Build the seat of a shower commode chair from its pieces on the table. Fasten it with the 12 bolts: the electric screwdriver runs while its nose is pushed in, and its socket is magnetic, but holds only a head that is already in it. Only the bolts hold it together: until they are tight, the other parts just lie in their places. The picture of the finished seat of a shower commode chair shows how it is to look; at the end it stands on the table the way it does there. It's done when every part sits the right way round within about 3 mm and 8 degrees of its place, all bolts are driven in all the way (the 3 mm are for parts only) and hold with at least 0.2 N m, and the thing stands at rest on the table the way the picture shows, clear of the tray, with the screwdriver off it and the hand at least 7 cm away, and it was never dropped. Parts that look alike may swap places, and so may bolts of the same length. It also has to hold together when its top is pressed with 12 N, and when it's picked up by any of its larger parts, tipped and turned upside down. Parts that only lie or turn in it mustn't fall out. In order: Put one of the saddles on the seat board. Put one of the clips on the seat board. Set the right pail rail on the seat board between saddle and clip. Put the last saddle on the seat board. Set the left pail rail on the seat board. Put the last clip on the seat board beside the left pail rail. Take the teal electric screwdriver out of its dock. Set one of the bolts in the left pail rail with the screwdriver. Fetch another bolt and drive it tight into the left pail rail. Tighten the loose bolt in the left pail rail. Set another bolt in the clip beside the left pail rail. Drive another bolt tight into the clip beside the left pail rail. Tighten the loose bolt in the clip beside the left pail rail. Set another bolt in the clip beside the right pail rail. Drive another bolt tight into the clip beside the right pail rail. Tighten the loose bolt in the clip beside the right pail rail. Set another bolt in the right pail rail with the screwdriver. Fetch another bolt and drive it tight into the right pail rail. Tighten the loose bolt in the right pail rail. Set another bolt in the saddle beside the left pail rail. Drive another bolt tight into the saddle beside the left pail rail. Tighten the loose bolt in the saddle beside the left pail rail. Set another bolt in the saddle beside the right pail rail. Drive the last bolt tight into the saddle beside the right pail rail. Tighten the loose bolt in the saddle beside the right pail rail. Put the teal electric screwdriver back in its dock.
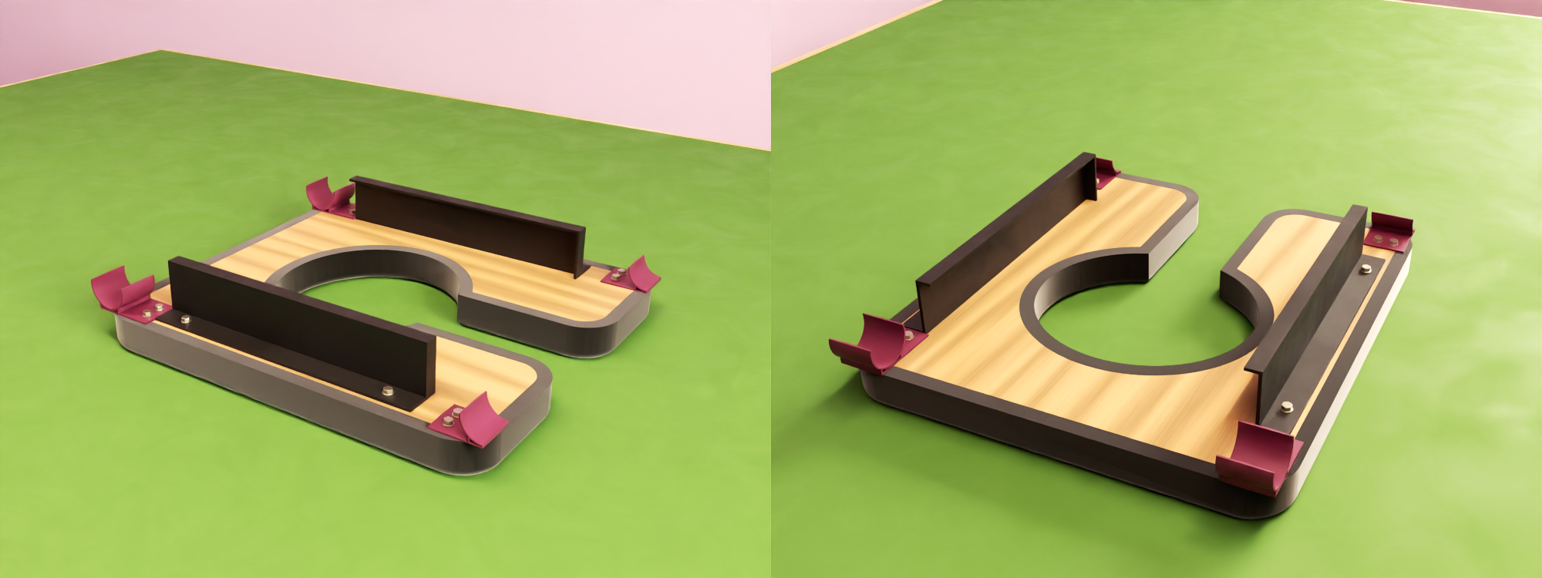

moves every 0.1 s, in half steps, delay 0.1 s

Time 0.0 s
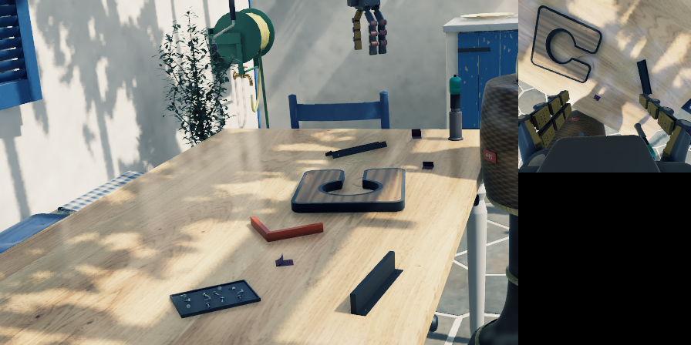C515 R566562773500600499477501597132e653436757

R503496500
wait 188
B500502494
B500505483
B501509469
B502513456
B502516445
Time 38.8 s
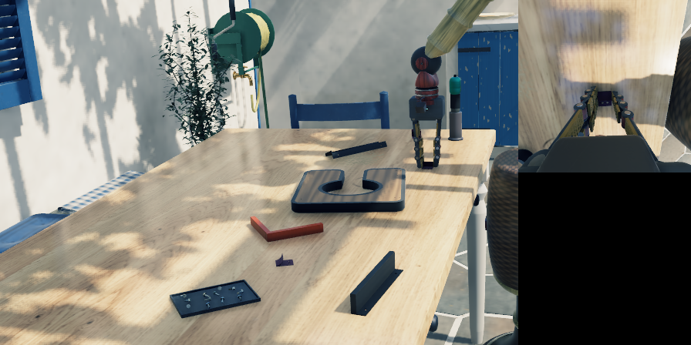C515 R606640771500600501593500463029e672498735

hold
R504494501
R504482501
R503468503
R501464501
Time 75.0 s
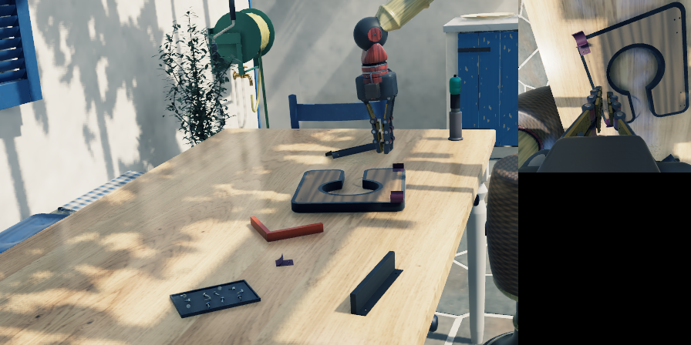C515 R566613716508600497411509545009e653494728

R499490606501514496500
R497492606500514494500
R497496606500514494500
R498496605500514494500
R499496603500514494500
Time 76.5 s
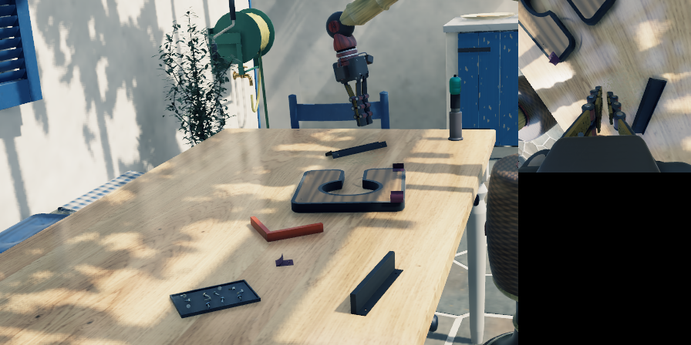C515 R564614798517597482436524573009e634503759

R495516602497516497500
R498520596494516497500
R500526585494516497500
R501534566496516499500
R502538545497512500500
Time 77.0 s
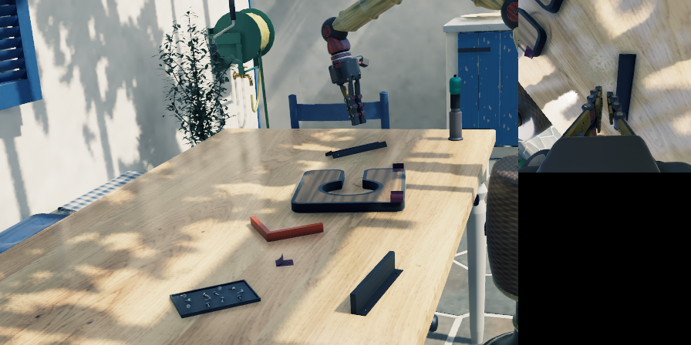C515 R562620826517595474450531581009e625516780

R501536525500508500500
R500532511
R500522500500502500500
R503512497
R501502499
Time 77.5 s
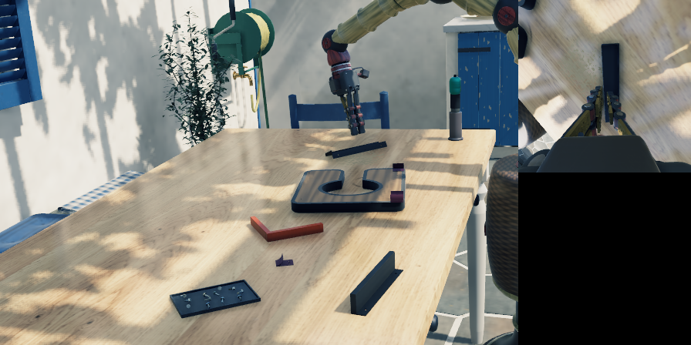C515 R562629831515594471455533583009e623521785

hold
hold
hold
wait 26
R499498501
R492502512
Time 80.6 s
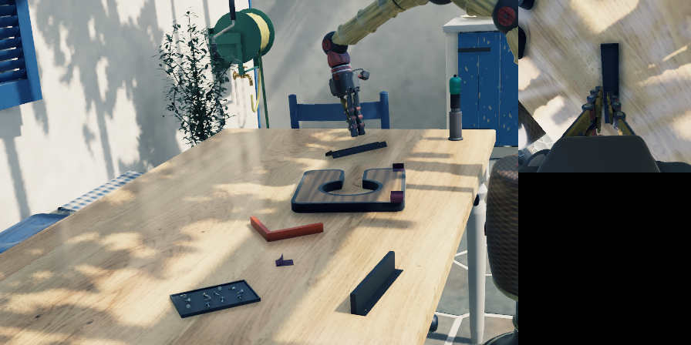C515 R562629831515595471455533583009e623521785

R485506522
R483512527503500500500
R487518520
R495524506
R501526496
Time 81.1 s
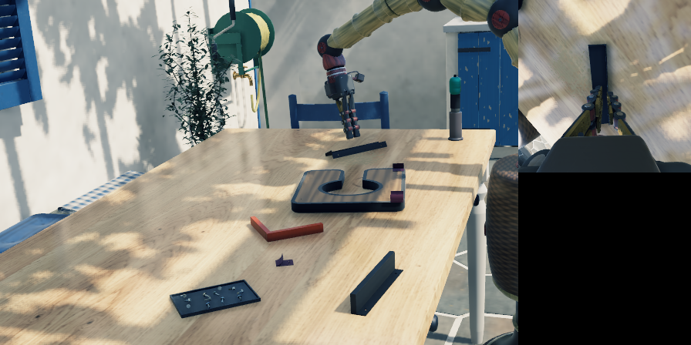C515 R559633837516595472455532583009e619526789

R504524490
R504524490
R505522491
R505516494
R503506497
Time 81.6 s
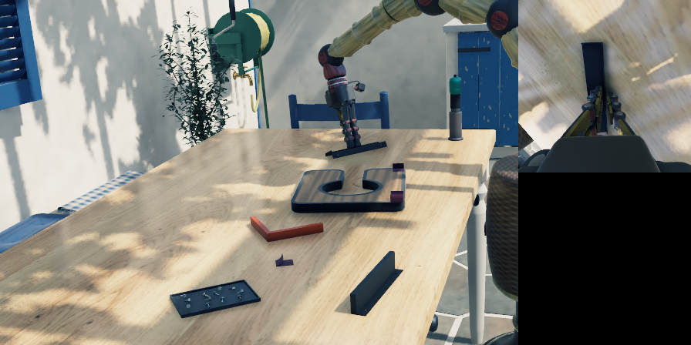C515 R559640835516595472455532583009e618529789

R503504497
R503504497500500500491
hold
hold
hold
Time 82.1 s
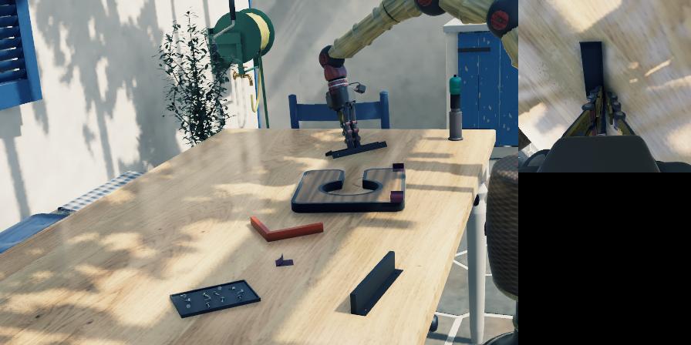C515 R559641836515595473454531583009e619529789

hold
hold
hold
hold
hold
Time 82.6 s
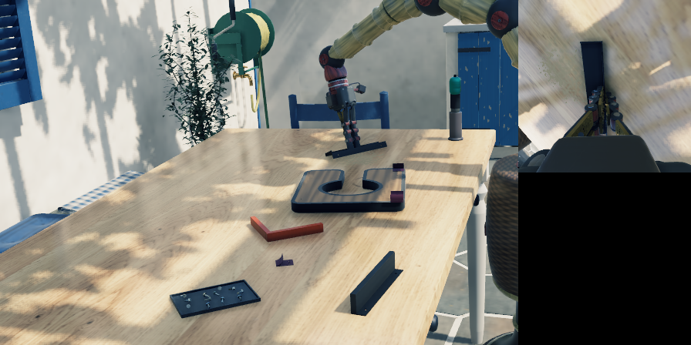C515 R560641835515595472454532583001e618529789

R503500497500500500500
R501496496
R501482496
R503468497
R501462499
R501466499
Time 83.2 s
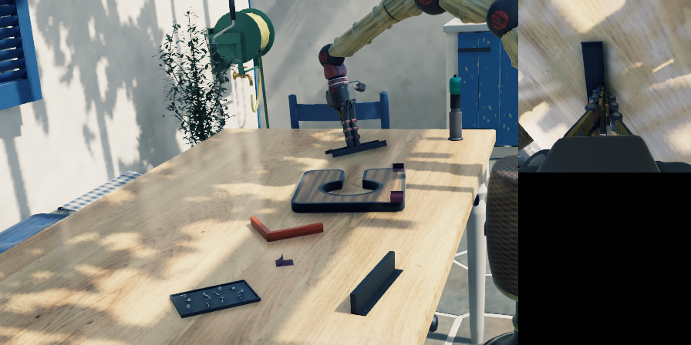C515 R560637835515595472454532583001e620526788

R501480499
hold
hold
hold
R500496497
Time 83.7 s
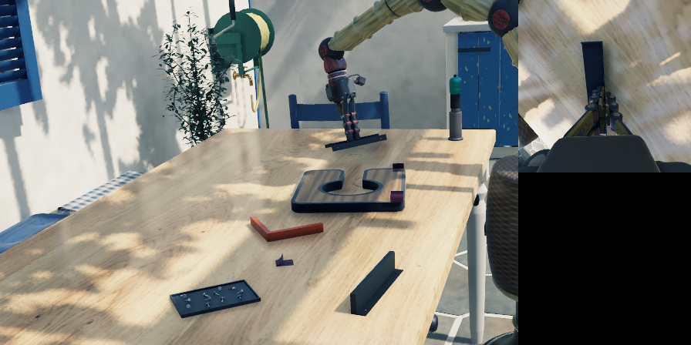C515 R560634835515595472454532583001e620526788

hold
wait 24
R503488497503502494500
R501476496507506487500
R501462493513514474500
R502452489521522462500
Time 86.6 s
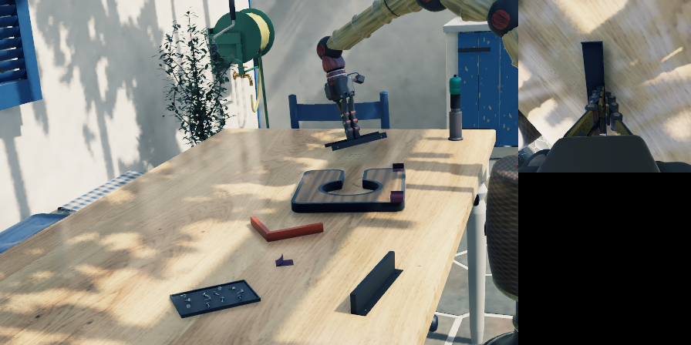C515 R560632835519595473457532585001e619526787

R505450483528526455500
R505454477535526453500
R508464474541524456500
R506468473548522460500
R506474473553522464500
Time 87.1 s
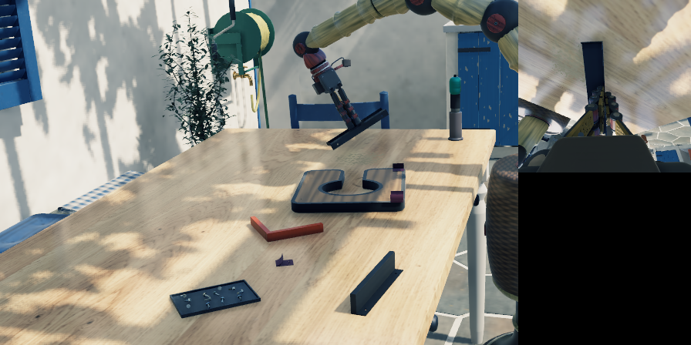C515 R560622831548587491487517598001e609527780

R506478470557518468500
R507484471559514475500
R509488470562512481500e474522451
R512492470562508487500
R513498468563504491500
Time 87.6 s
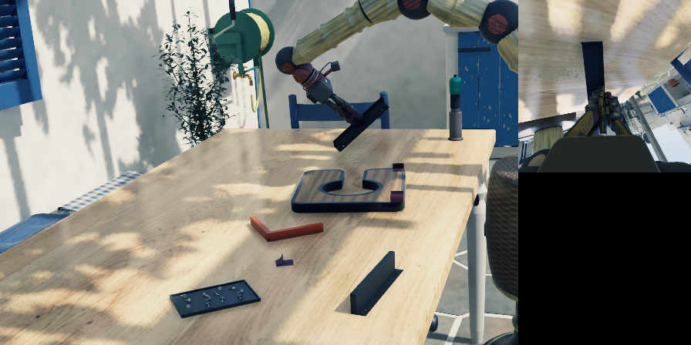C515 R562618823571566525502462592001e602530764

R510498469565502498500
R510508466567498502500
R510516469565494509500
R510524469564490513500
R512532473560488518500
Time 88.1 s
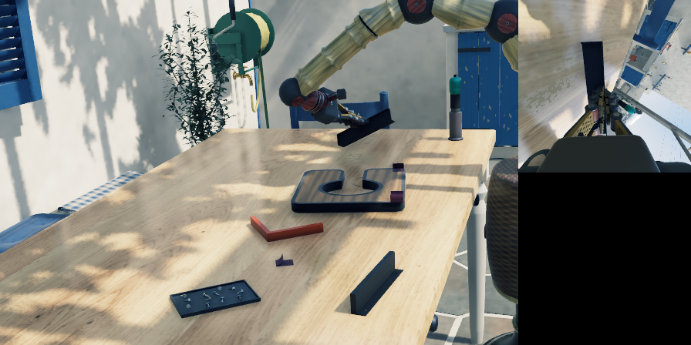C515 R564620816570544556502420559001e600530753

R512542476556486519500
R511544483543488518500
R509542487529492513500
R505532494514496508500
R504524498
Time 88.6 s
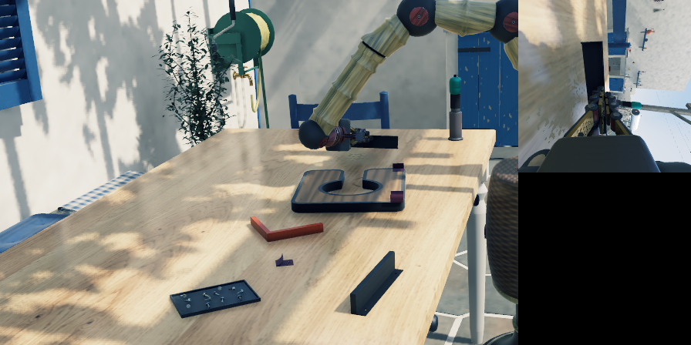C515 R566630810558523578512403519001e598538744

R504516501e494522500
R504510501
R503504500
R500500500
hold
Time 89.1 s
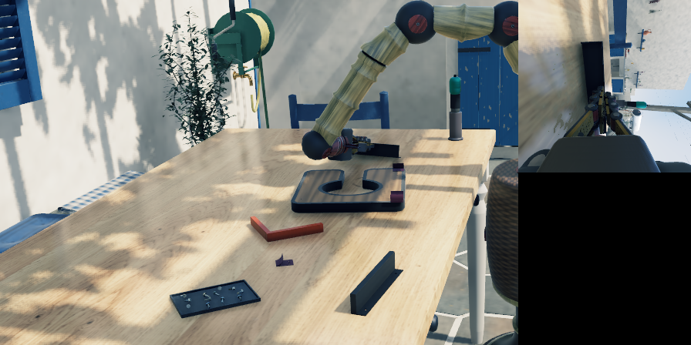C515 R567635809557522579513402517001e597541744

hold
hold
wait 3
R503498503500498500516
hold
hold
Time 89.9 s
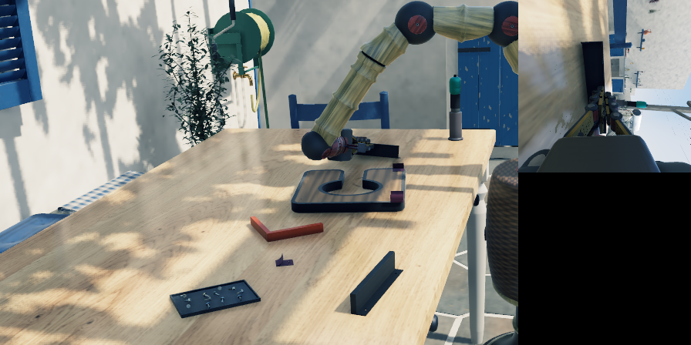C515 R567635809557521579513402517001e596542744

hold
hold
hold
hold
hold
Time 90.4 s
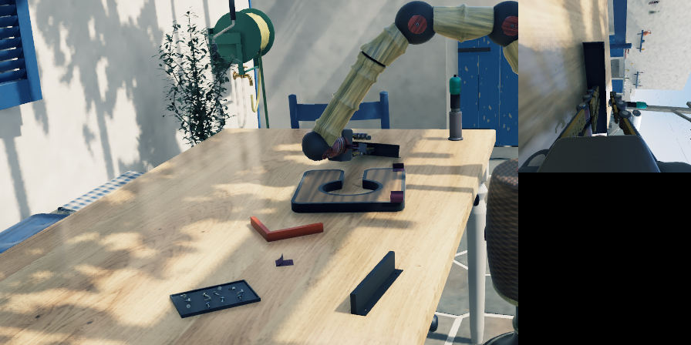C515 R567635810557521580513402517022e597542744

hold
R500496497
R497496494
R497496492
R495498490
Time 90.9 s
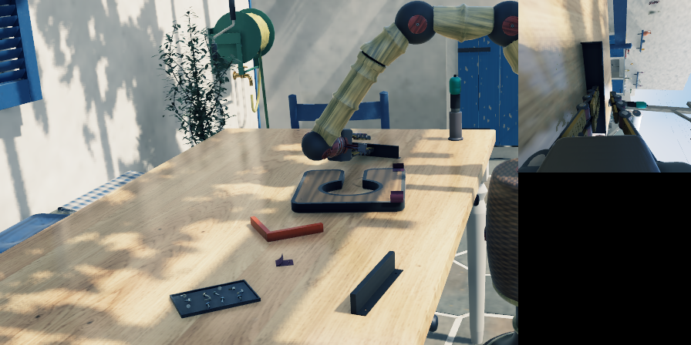C515 R566635809557521580513402517022e596542743

R495498490
R494496489
R490494485
R488488481
R488480478
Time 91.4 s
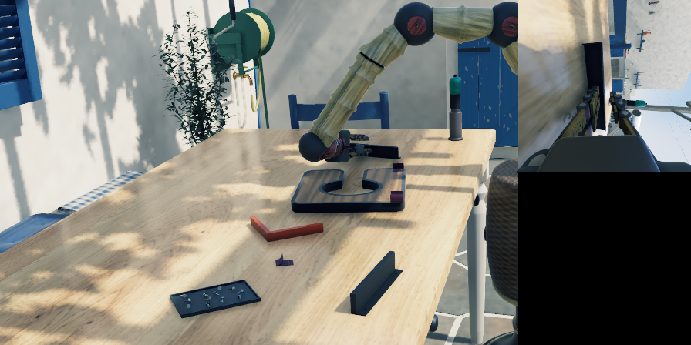C515 R564635806557521580513402517022e595542741

R491474481
R492474485
R494480492
hold
hold
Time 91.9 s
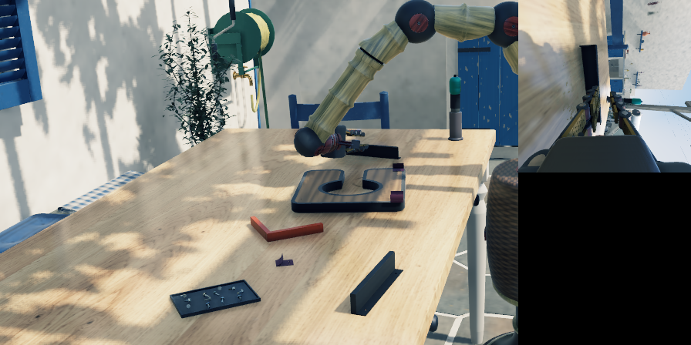C515 R561630801557521580513402517022e596540739

hold
R503496500
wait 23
R501496501497502500500
R503494503490504502500
R503490506480506504504
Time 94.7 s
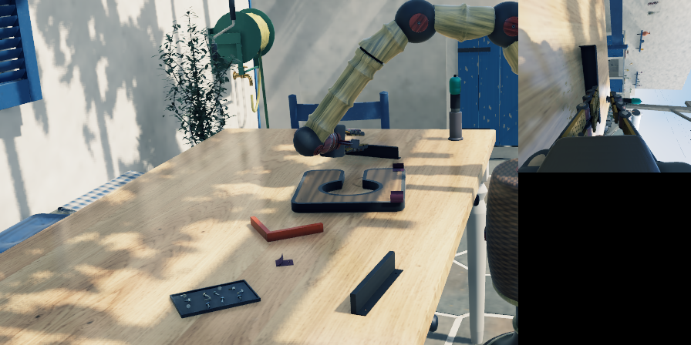C515 R561630801557522579513402518022e596540739

R504486507470510505500
R506482511458514507500
R506480514448516512500
R508480518443516518500
R511480518443514523500
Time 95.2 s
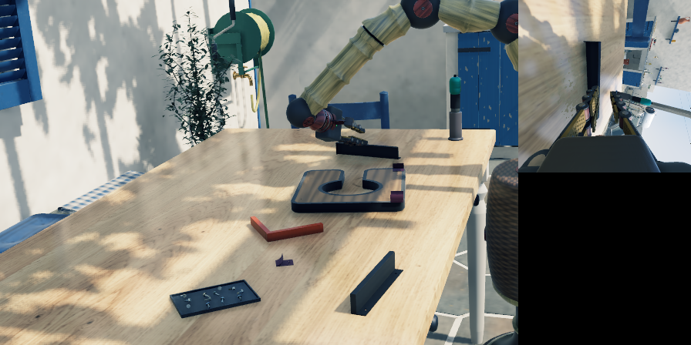C515 R561626803562551559523416549026e604528747

R512480519444512530500
R515482519449510537500
R515484519453508541500
R516486518456506547500
R518490516464504551500
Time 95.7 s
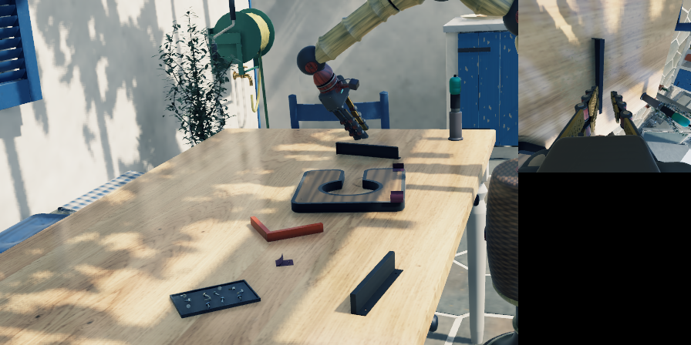C515 R564623808547585525546453575026e618515756

R519496515471502552500
R516504512480502547500
R510510510487504540500
R507518504491502527500
R504520501496500513500
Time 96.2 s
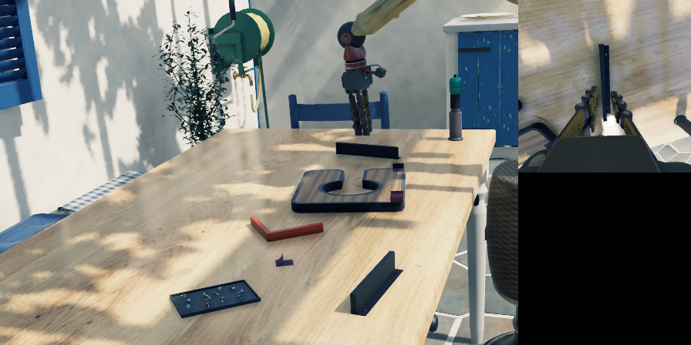C515 R568624811504600501560497580026e641505758

R501520499500500506500
R501512499
R504504498
R504500498
hold
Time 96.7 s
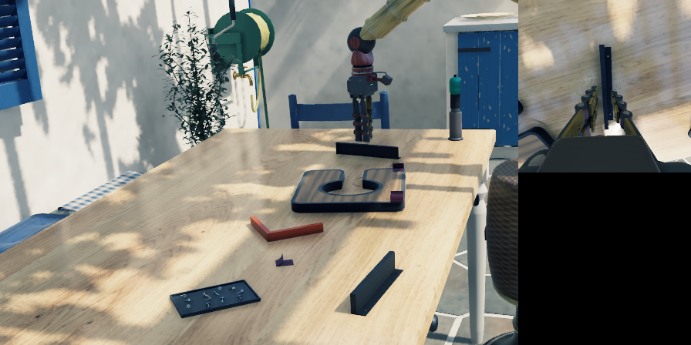C515 R568628812500600500560500580026e642505758

hold
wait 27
R501500499
R501502499
R503506500
R503508500
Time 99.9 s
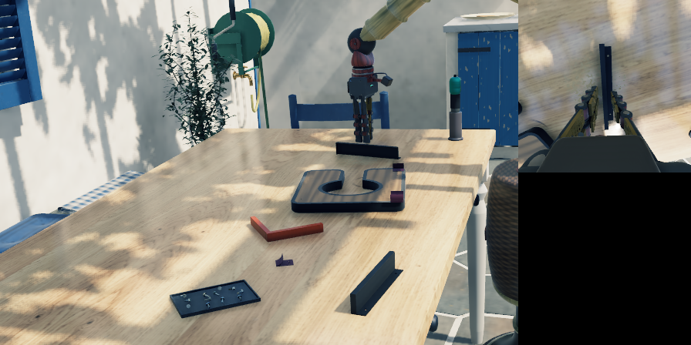C515 R568629811500600500560500580026e642506758

R504512498
R501516499499498501500
R500518497
R501518499500500500500
R501514499
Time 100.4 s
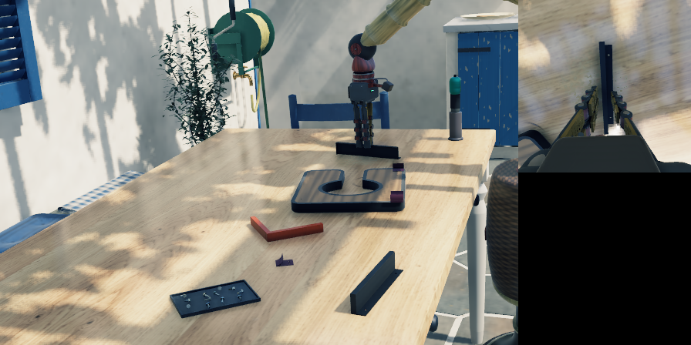C515 R568633811500600500559501581026e640507760

R501508499
hold
hold
R503498500500500500474
hold
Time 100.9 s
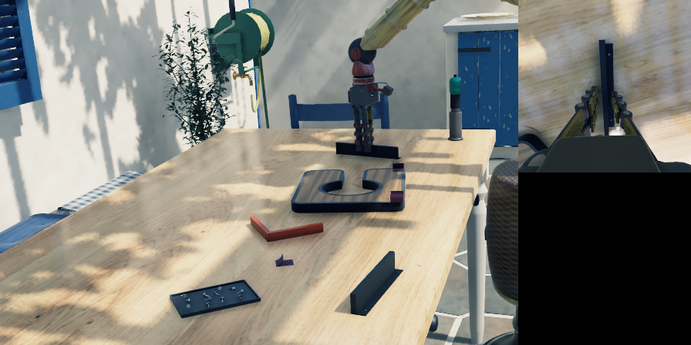C515 R568636811500600500559500581026e639508760

hold
R500496500
hold
hold
hold
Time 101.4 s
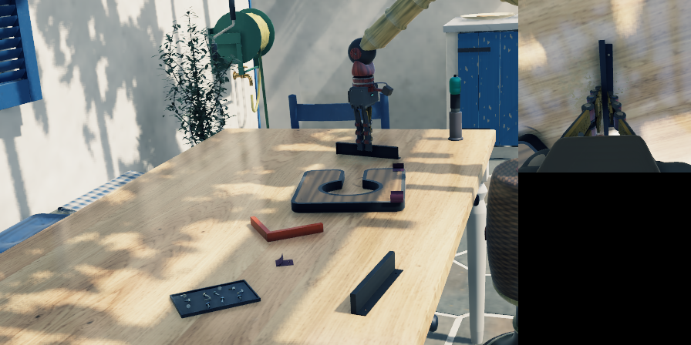C515 R568636811500600500559500581010e639508760

hold
hold
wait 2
R501496499
R501490499
R501476499
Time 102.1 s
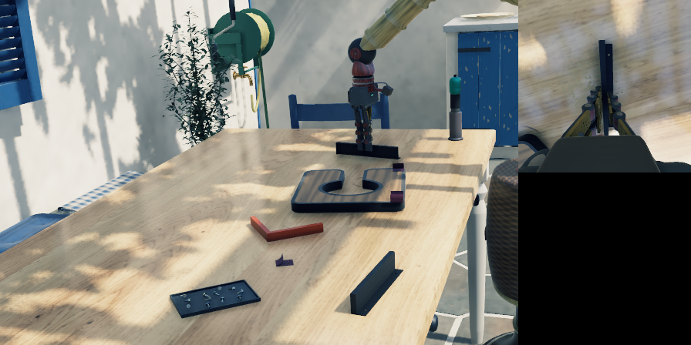C515 R568636811500600500559500581009e639508760

R501466499
R501466499
R503474500
R501484501
hold
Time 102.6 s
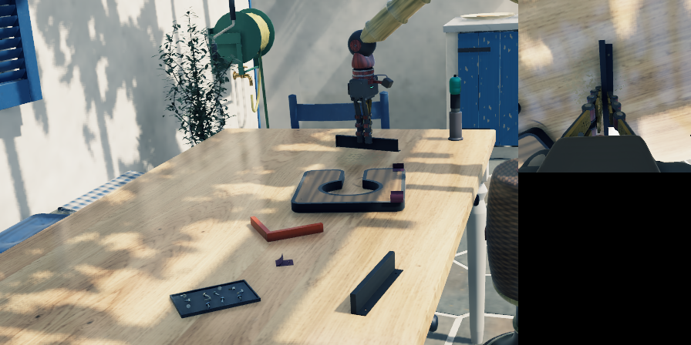C515 R568629811500600500559500581009e641506758

hold
hold
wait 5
R503496497
R503488491500504500500
R502480480500510500500
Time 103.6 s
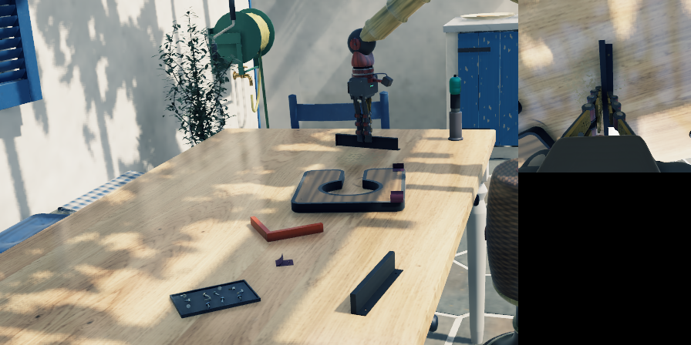C515 R568629811500600500559500581009e642506758

R502470463500518500500
R501466443500524500500
R500462424499530499500
R501464411499532499500
R502468404499532499500
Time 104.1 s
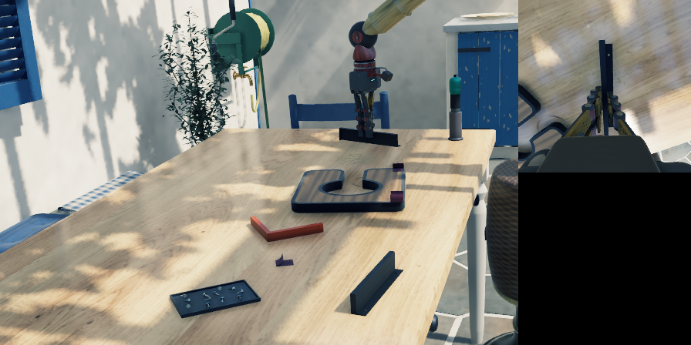C515 R568622799500600500573500569009e646502751

R504472399497532500500
R505478398497530500500
R509482396497530500500
R508486395497530497500
R506488394497530497500
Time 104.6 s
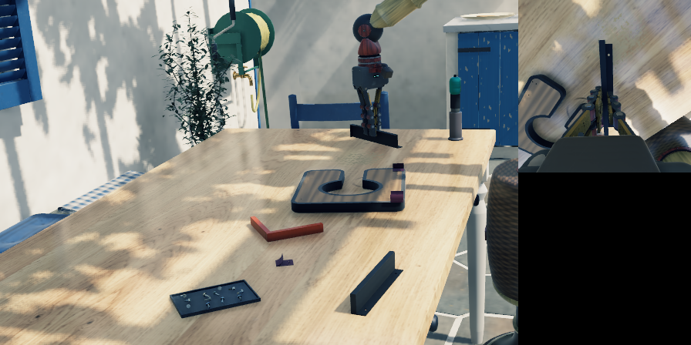C515 R569616773501600500589499545009e655497740

R503490394497528500500
R505492395497528500500
R505494398497530500500
R506496396497532497500
R505498395499532499500
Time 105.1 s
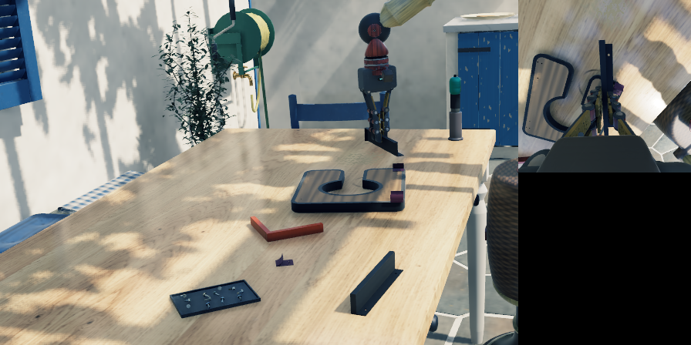C515 R570614745501600500598499520009e660495733

R505502395499534499500e499508483
R505514404497534500500
R506528418497532500500
R504534440499526499500
R502540463499520499500
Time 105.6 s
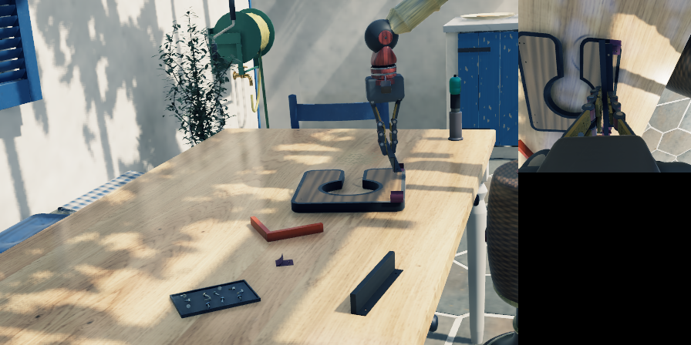C515 R571617719502600500599498490009e660497729

R502534483
R504528496497504500500
R503516500
R501510501
hold
